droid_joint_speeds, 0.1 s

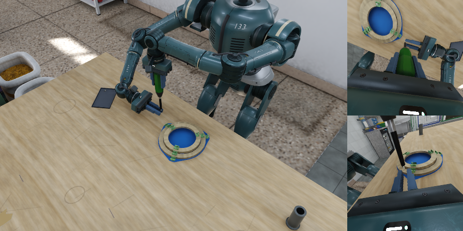R joints 53 43 -79 71 -28 71 -109, 438 -108 825, -25 94 -22, 97 26 0, 12. L joints 97 -3 -85 75 -85 96 -87, 438 -96 997, 0 0 -100, 26 -97 0, 33. Torso joints 359. Base. Camera 1043 619 1759, -48 -51 -72, -70 71 -3

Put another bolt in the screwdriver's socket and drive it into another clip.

[0.00, 0.00, 0.00, 0.00, 0.00, 0.00, 0.00, 0.90, 0.03, 0.01, 0.02, -0.01, 0.02, 0.03, -0.01, 1.00, 0.000, 0.000, 0.000, 0.00]
